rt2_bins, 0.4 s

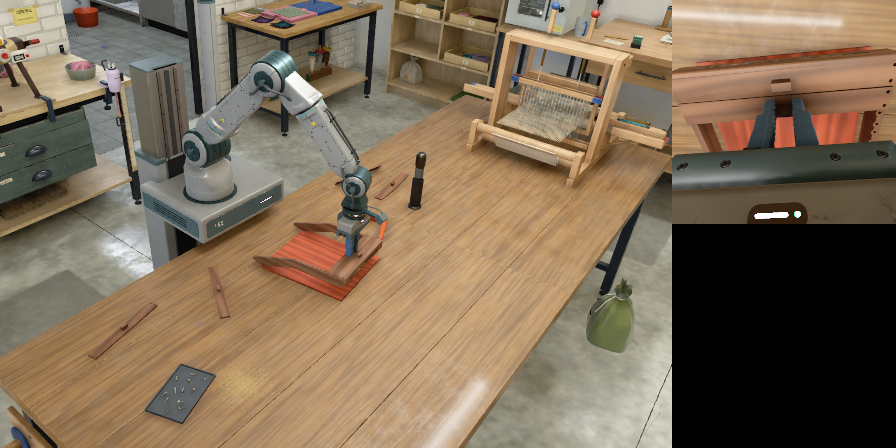R 541 104 850, -1 0 -100, 15 -99 0, 18. Base. Camera 1355 -1029 1863, -51 66 -55, 77 63 4

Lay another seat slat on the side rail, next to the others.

0 128 128 130 128 128 128 172 128 128 128
